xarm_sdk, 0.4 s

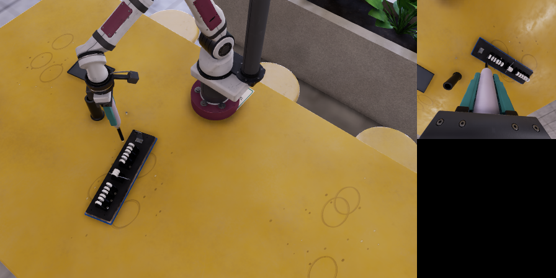R 342 -103 961, -1 0 -100, 74 68 -1, 29. Camera 673 495 1875, -41 -32 -85, -62 79 0
arm.set_servo_cartesian([341.5, -102.6, 961.1, -179.7, -0.4, 132.6])
arm.set_gripper_position(312)

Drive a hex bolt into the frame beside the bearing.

arm.set_servo_cartesian([342.5, -91.0, 927.9, -180.3, -0.7, 126.8])
arm.set_gripper_position(0)
